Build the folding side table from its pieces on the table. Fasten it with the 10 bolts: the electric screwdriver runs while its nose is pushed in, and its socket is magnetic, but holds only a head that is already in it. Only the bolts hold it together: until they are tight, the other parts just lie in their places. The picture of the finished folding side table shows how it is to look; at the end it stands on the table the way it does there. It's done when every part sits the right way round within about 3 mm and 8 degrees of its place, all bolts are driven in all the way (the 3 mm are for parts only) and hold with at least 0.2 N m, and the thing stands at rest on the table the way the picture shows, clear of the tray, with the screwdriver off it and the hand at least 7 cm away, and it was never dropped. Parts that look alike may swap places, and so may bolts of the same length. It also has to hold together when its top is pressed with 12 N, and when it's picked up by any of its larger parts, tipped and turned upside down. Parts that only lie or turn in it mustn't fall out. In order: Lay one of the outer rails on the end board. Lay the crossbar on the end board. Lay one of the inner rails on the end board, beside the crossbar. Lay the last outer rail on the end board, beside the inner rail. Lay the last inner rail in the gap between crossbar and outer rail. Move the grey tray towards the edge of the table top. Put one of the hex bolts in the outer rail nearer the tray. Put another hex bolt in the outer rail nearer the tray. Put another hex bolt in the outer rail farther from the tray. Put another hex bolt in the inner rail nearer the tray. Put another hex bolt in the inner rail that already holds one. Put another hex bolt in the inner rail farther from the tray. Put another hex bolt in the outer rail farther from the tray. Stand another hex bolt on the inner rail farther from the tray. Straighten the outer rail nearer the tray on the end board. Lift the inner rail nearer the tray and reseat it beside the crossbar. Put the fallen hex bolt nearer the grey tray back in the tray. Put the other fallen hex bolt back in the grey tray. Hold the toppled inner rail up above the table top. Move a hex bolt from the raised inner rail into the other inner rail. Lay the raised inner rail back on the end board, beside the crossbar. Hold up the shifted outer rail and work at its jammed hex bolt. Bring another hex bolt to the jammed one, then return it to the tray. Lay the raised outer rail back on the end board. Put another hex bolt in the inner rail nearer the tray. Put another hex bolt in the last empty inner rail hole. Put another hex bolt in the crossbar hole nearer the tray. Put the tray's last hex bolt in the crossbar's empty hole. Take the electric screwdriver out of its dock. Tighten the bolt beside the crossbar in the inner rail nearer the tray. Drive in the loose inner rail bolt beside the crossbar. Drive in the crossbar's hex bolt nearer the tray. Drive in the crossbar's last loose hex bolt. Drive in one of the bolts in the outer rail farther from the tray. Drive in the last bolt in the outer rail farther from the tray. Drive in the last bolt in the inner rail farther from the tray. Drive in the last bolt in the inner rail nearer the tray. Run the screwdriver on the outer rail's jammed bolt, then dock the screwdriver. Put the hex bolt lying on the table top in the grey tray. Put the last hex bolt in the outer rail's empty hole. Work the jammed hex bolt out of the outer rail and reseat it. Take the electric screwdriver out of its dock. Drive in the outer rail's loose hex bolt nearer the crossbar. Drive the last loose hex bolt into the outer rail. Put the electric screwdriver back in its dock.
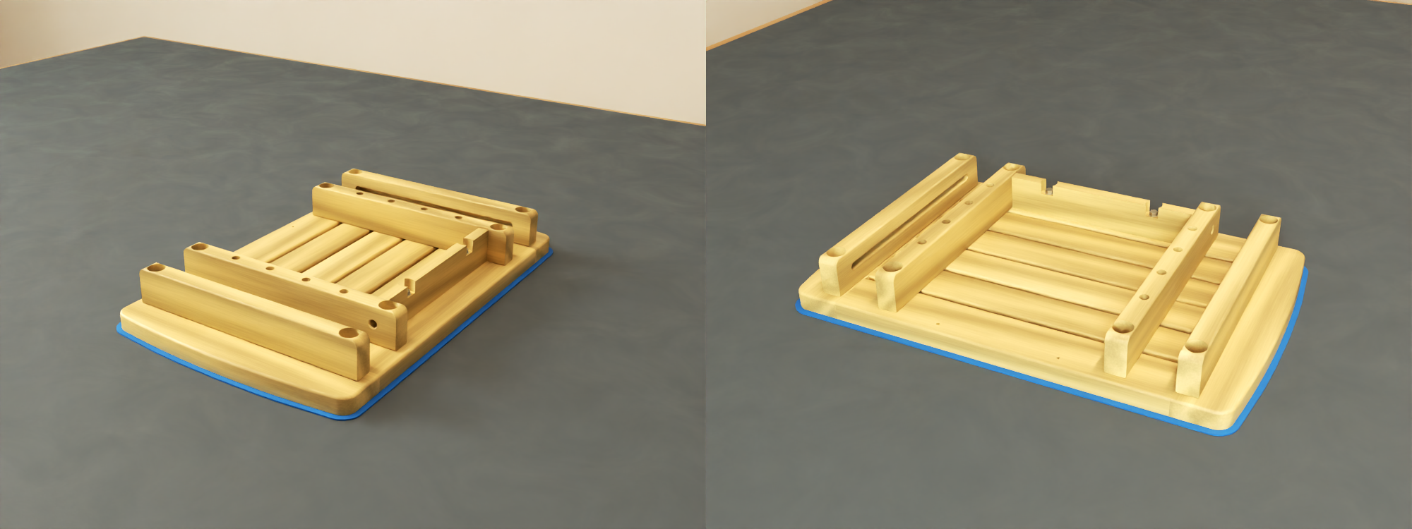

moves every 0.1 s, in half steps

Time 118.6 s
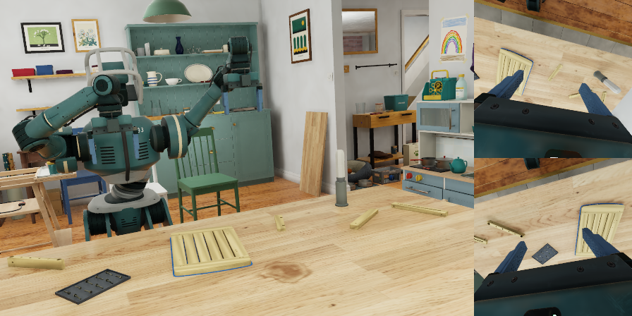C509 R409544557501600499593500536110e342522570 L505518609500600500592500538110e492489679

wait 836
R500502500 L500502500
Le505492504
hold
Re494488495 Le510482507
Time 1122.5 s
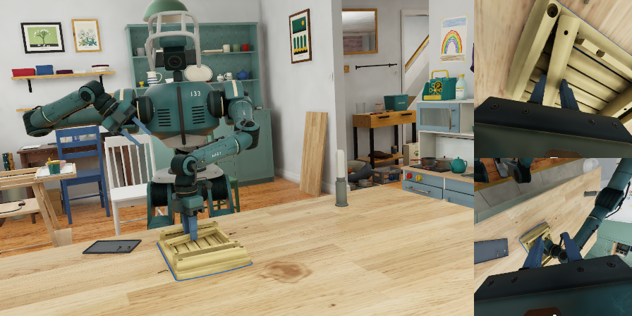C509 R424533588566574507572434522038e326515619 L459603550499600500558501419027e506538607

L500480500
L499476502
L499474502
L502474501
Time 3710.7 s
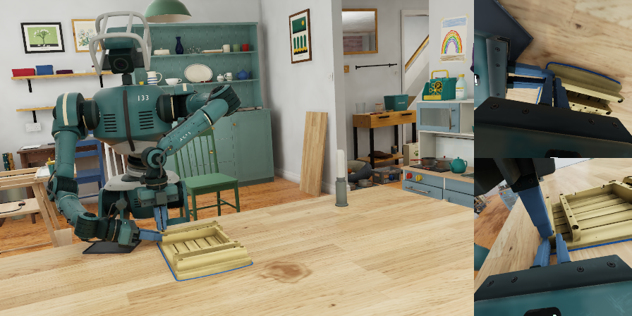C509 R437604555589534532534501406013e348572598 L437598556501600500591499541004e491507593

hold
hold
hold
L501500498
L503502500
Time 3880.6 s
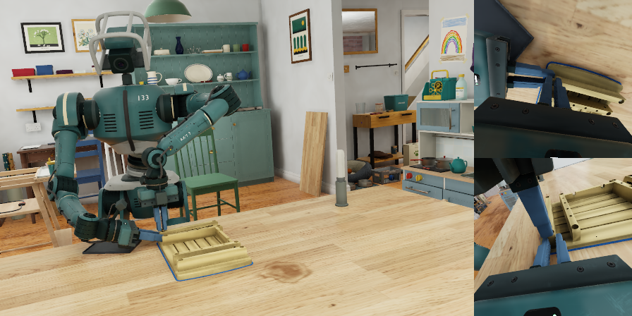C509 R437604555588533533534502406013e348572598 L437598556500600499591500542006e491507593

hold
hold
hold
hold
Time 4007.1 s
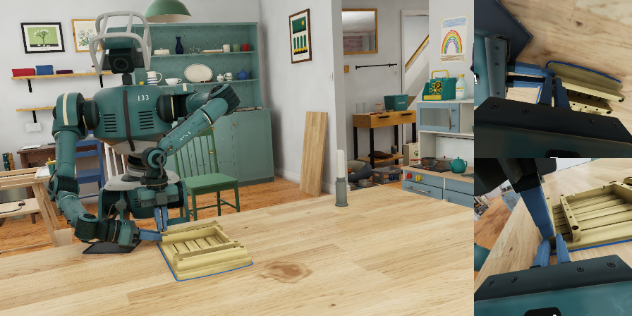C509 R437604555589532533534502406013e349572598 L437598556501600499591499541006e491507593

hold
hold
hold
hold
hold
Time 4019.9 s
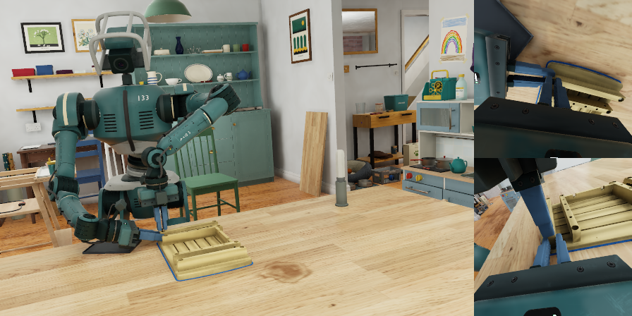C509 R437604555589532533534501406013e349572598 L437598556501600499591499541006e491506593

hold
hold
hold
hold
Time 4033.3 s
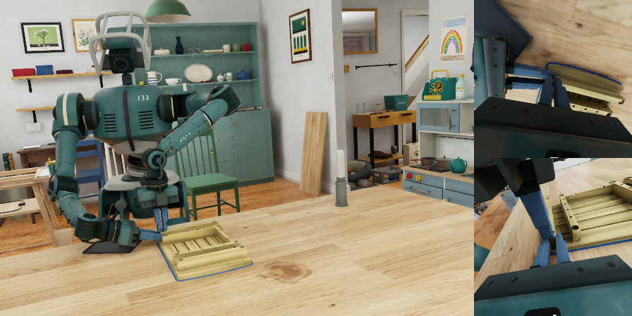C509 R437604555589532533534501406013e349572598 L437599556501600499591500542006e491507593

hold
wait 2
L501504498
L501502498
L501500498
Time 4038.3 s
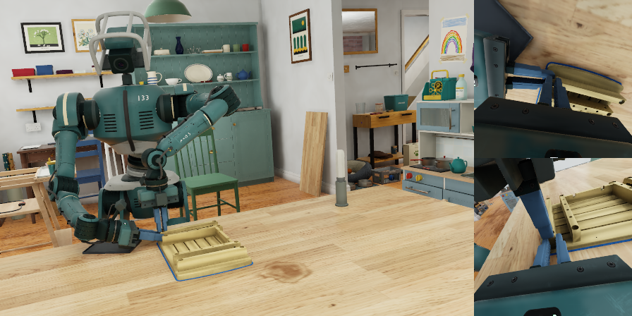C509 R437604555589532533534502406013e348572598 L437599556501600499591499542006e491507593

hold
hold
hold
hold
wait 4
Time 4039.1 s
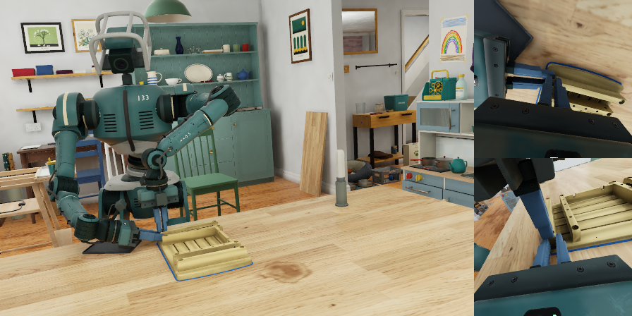C509 R437604555589532533534502406013e348572598 L437599556501600499591499542006e491507593

hold
hold
hold
hold
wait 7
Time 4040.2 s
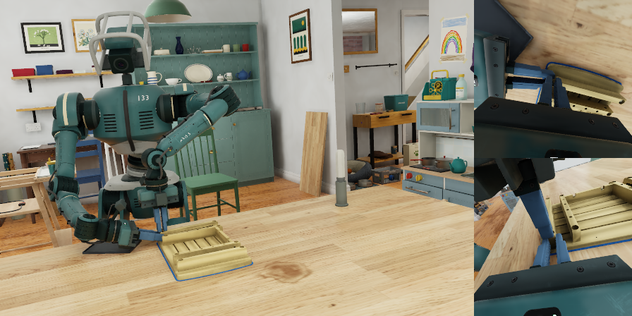C509 R437604555589532533534502406013e348572598 L437599556501600499591499542006e491507593

hold
hold
hold
hold
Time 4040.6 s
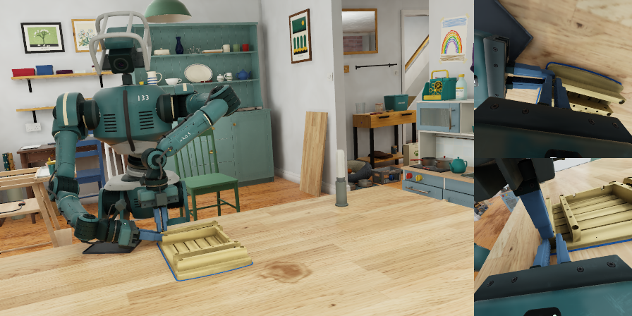C509 R437604555589532533534502406013e348572598 L437599556501600499591499542006e491507593

hold
hold
hold
hold
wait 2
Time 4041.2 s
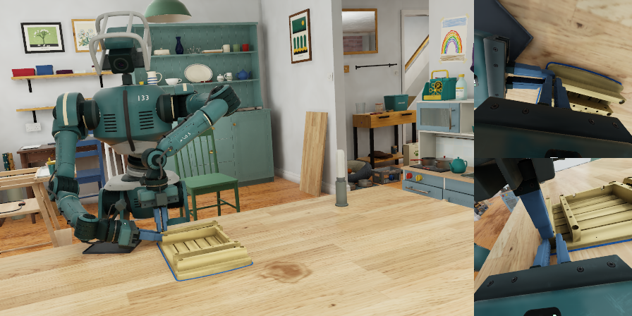C509 R437604555589532533534502406013e348572598 L437599556501600499591499542006e491507593

hold
R499516502 L500494500
hold
hold
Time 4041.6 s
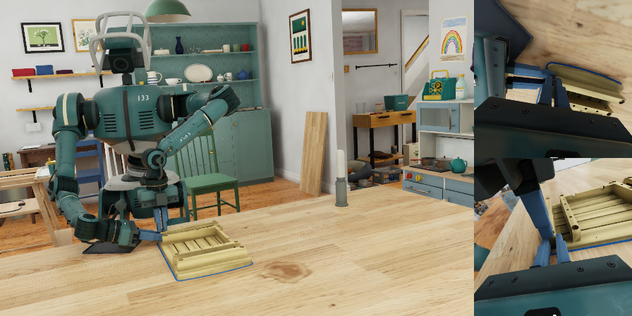C509 R437604555589532533534502406013e349572598 L437599556501600499591499542006e491507593

hold
hold
hold
hold
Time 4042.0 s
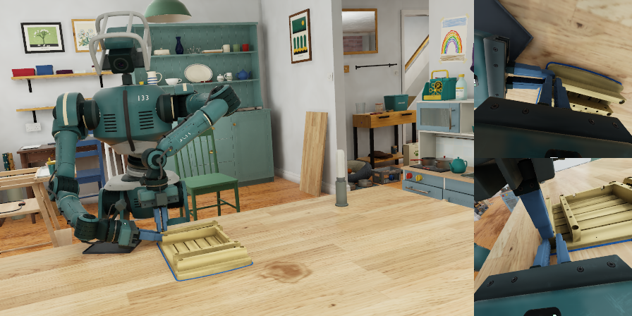C509 R437604555589532533534502406013e349572598 L437599556501600499591500542006e491507593

hold
hold
hold
hold
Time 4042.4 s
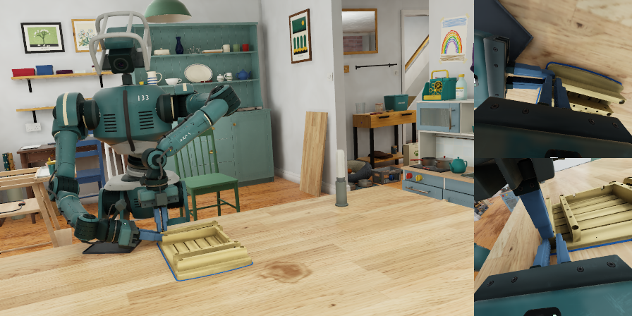C509 R437604555589532533534502406013e349572598 L437599556501600499591500542006e491507593

hold
hold
hold
hold
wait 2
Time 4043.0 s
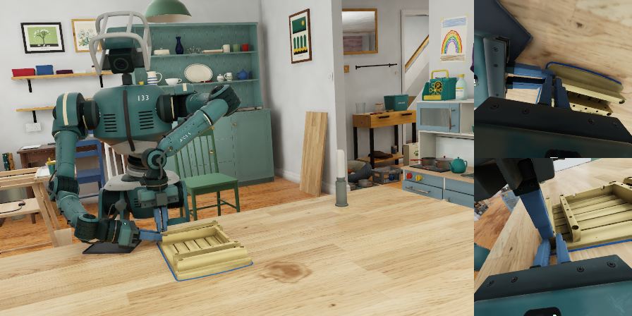C509 R437604555589532533534502406013e349572598 L437599556501600499591499542006e491507593

hold
hold
hold
hold
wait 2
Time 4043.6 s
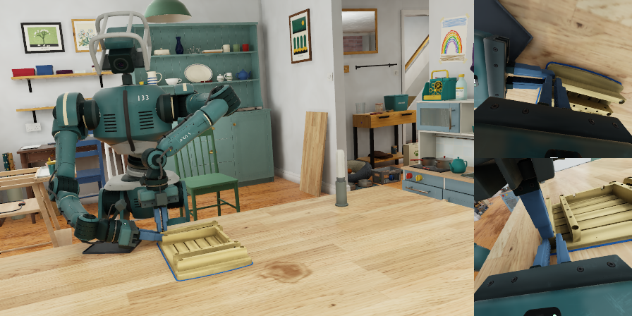C509 R437604555589532533534501406013e349572598 L437599556501600499591500542006e491507593

hold
hold
hold
hold
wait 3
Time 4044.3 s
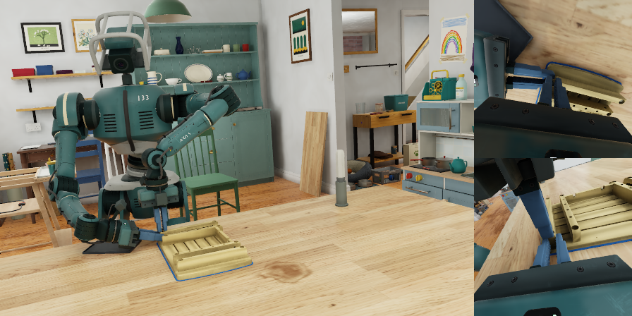C509 R437604555589532533534502406013e349572598 L437599556501600499591500542006e491507593

hold
hold
hold
hold
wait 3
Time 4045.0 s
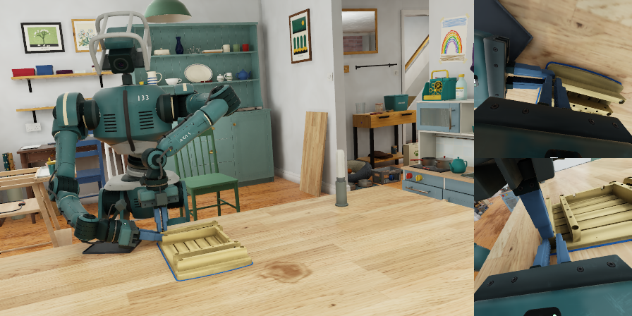C509 R437604555589532533534501406013e349572598 L437599556501600499591499542006e491507593

hold
hold
hold
hold
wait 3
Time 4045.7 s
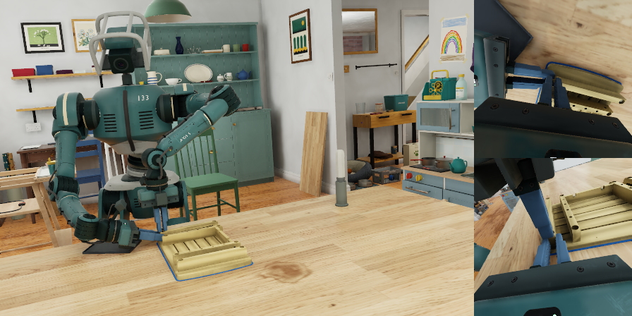C509 R437604555589532533534501406013e349572598 L437599556501600499591499542006e491507593

hold
hold
hold
hold
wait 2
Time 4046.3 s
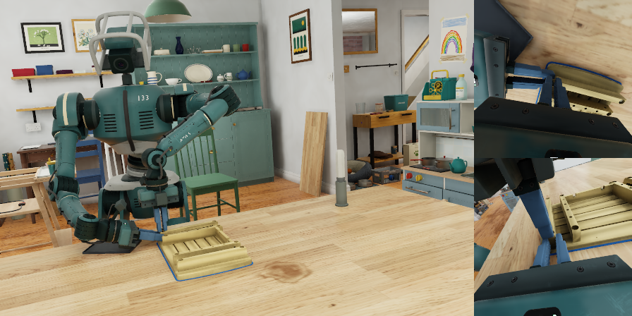C509 R437604555589532533534501406013e349572598 L437599556501600499591500542006e491507593

hold
hold
hold
hold
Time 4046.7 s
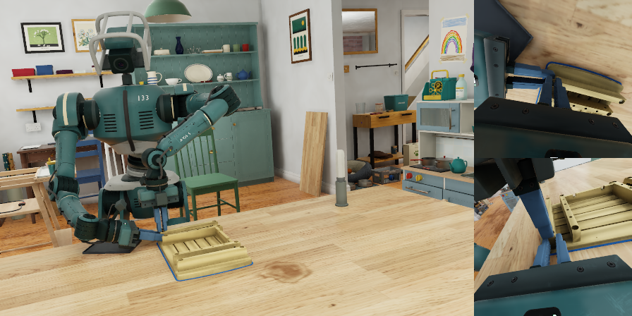C509 R437604555589532533534501406013e349572598 L437599556501600499591500542006e491507593

hold
hold
hold
hold
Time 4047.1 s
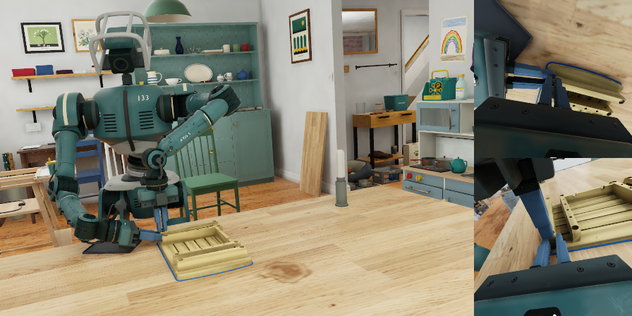C509 R437604555589532533534501406013e349572598 L437599556501600499591500542006e491507593

hold
hold
hold
hold
L500494500
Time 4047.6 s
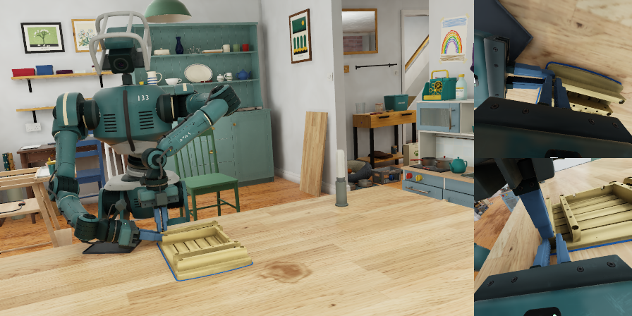C509 R437604555589532533534501406013e349572598 L437599556501600499591499542006e491507593

hold
hold
hold
hold
hold
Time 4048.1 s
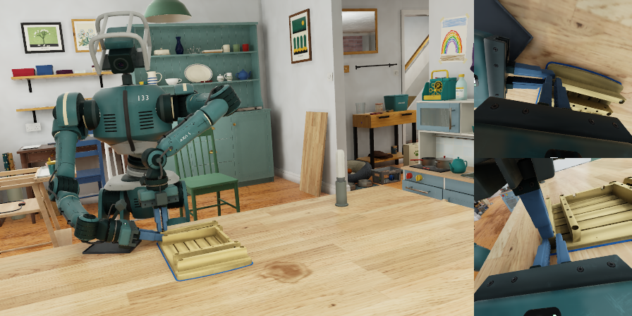C509 R437604555589532533534501406013e349572598 L437599556501600499591500542006e491507593

hold
hold
hold
hold
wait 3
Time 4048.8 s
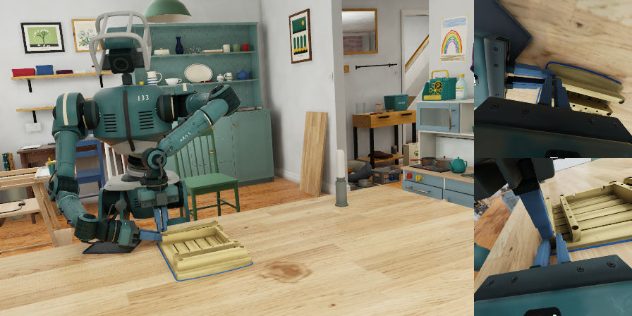C509 R437604555589532533534501406013e349572598 L437599556501600499591500542006e491507593

hold
hold
hold
hold
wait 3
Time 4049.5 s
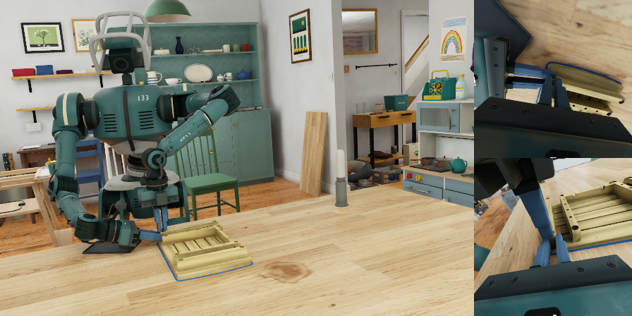C509 R437604555589532533534501406013e349572598 L437599556501600499591500542006e491507593

hold
hold
hold
hold
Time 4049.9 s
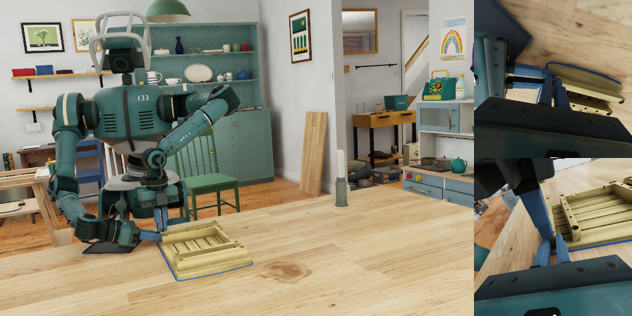C509 R437604555589532533534501406013e349572598 L437599556501600499591500542006e491507593

hold
hold
hold
hold
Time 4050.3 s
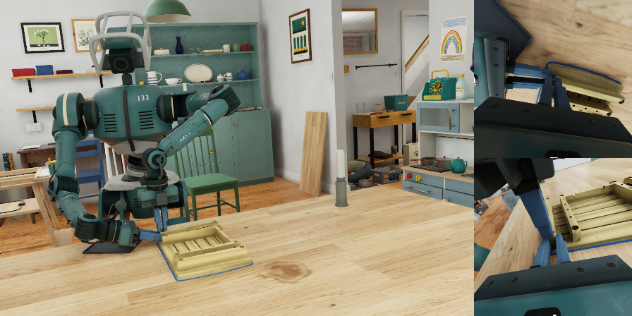C509 R437604555589532533534501406013e349572598 L437599556501600499591500542006e491507593

hold
hold
hold
hold
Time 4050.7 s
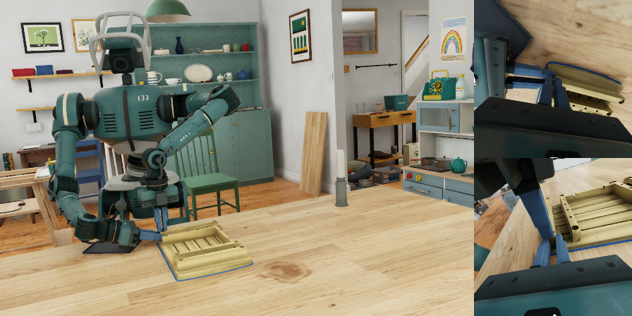C509 R437604555589532533534501406013e349572598 L437599556501600499591500542006e491507593

hold
hold
hold
hold
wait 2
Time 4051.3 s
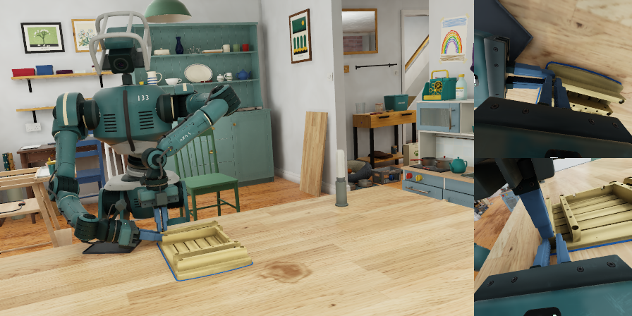C509 R437604555589532533535501406013e349572598 L437598556501600499591500542006e491507593

hold
hold
hold
hold
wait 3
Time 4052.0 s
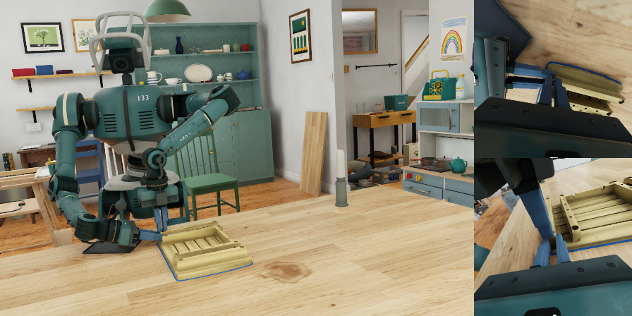C509 R437604555589532533534501406013e349572598 L437598556501600499591500542006e491507593

hold
hold
hold
hold
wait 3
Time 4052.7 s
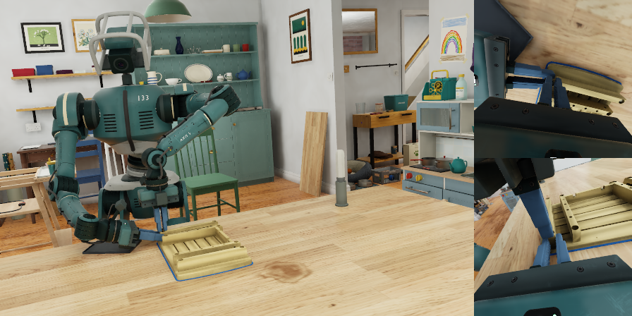C509 R437604555589532533534501406013e349572598 L437598556501600499591500542006e491507593

hold
hold
hold
hold
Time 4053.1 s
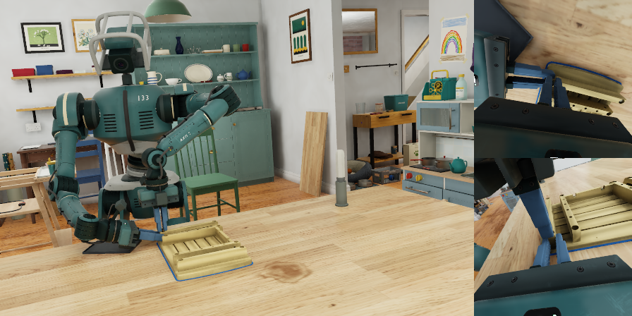C509 R437604555589532533534501406013e349572598 L437598556501600499591500542006e491507593

hold
hold
hold
L500494500
hold
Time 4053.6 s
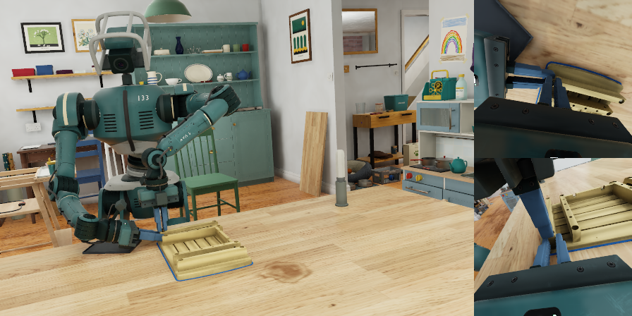C509 R437604555589532533535501406013e349572598 L437598556501600499591500542006e491507593

hold
hold
hold
hold
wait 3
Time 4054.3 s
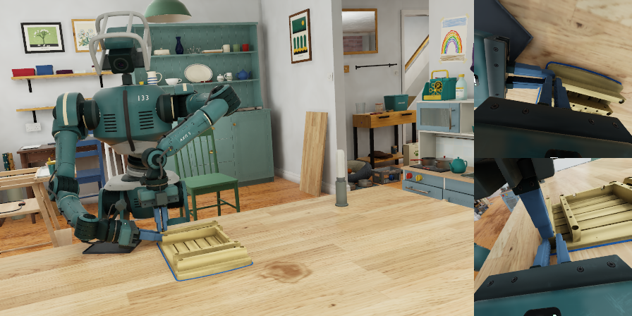C509 R437604555589532533535502406013e349572598 L437598556501600499591500542006e491507593

hold
hold
hold
hold
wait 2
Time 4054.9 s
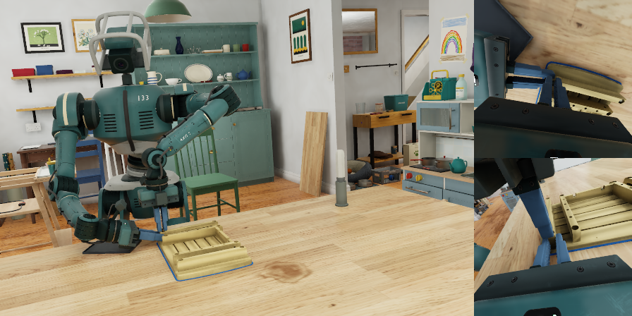C509 R437604555589532533535502406013e349572598 L437598556501600499591500542006e491507593

hold
hold
hold
hold
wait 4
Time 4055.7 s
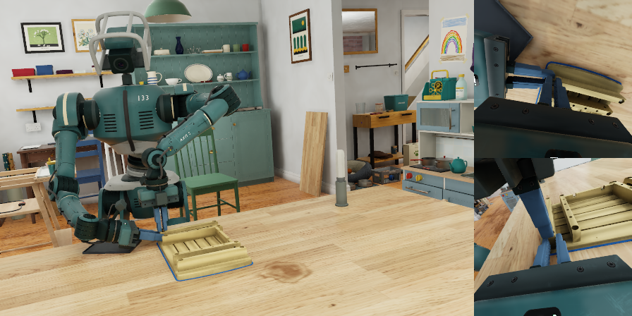C509 R437604555589532533535502406013e349572598 L437598556501600499591500542006e491507593

hold
hold
hold
hold
hold
